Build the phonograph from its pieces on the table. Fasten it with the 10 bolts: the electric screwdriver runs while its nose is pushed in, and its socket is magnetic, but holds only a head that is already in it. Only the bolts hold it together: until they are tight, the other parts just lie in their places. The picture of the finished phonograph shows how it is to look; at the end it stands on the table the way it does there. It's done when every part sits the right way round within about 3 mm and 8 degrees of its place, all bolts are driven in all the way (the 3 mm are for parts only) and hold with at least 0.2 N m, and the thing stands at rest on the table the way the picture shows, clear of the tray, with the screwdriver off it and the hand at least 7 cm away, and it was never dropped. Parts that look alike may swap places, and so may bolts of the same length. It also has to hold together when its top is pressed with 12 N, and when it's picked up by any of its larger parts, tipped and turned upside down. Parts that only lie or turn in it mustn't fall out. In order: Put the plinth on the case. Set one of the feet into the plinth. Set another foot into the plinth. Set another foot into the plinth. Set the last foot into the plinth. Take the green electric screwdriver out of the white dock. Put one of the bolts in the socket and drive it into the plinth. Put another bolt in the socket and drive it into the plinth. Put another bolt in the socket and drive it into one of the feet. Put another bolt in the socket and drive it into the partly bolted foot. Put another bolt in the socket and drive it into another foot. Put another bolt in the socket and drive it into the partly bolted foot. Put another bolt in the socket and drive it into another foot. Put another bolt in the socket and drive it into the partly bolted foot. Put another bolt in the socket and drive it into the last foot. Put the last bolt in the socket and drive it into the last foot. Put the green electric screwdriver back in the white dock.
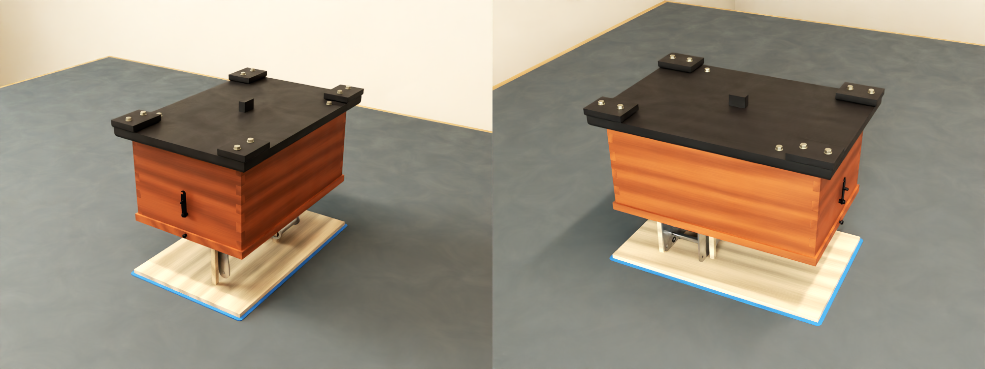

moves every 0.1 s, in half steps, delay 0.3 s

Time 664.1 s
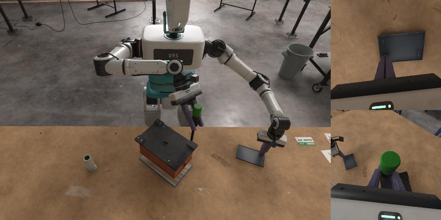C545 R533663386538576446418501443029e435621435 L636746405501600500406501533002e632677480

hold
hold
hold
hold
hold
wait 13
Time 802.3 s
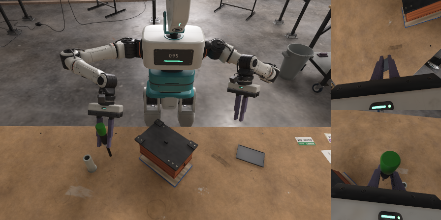C545 R434677370493577436401501513029e385634465 L586677408501590457429531564015e637657474

R421524517498516499500
R443528513500512500500
R466536508
R484540503499502502500
R495548503
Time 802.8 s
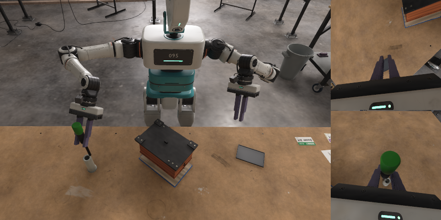C545 R408683375482575437404501529029e377637479 L585677409501590457429531564015e637657474

R499554504
R501558503
R501562503
R503560503
R504554501
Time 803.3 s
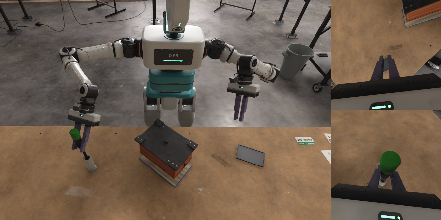C545 R403696377479575438405500532029e376641482 L586677409501590457429531564015e637657474

R503544499
R500536500
R502526501
R502518501
R501510503
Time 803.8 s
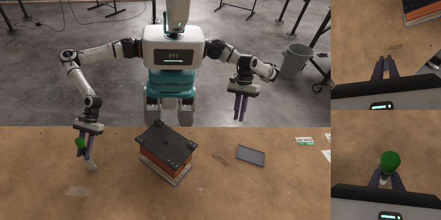C545 R403711377479575437405500532029e377645480 L586677409501590457429531564015e637657474

R499508502
hold
hold
hold
hold
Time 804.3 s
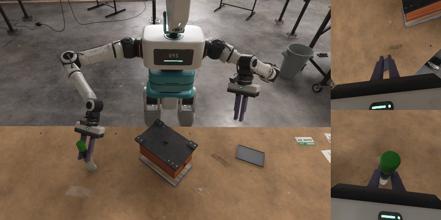C545 R403716376479575437405500532029e377646479 L586677409501590457429531564015e637657474

hold
R503502503501502498531
hold
R503502503502500501500
hold
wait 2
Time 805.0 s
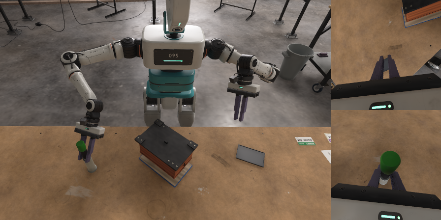C545 R403716376479575437406501533029e377646479 L586677409501590457429531564015e637657474

hold
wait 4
R499498502
R501494504
R505484512
R510472522
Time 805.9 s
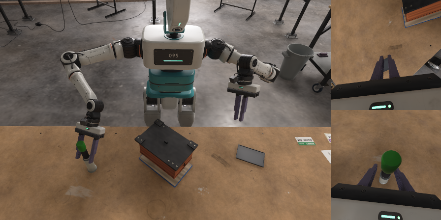C545 R403716377479575438405500533060e377646479 L586677409501590457429531564015e637657474

R512460533
R512454540
R515450545
R517450545
R516454541
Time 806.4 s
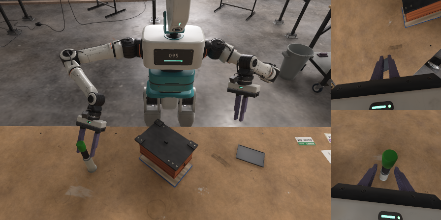C545 R405709383479575438405500532060e376645483 L586677409501590457429531564015e637657474

R513462532
R508476520
R503486509
R501494504
hold
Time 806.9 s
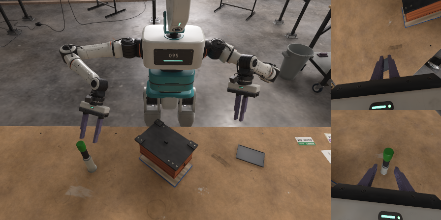C545 R409697393479575438405500532060e373643491 L586677409501590457429531564015e637657474

R500500500
hold
hold
hold
hold
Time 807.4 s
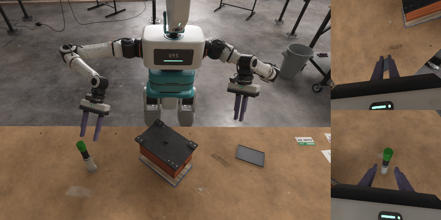C545 R409696394479575438405500533060e373642492 L586677409501590457429531564015e637657474

hold
hold
hold
hold
hold
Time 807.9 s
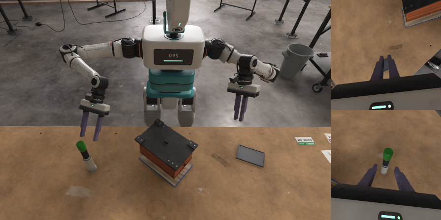C545 R409696394479575438405500532060e373642492 L586677409501590457429531564015e637657474

done
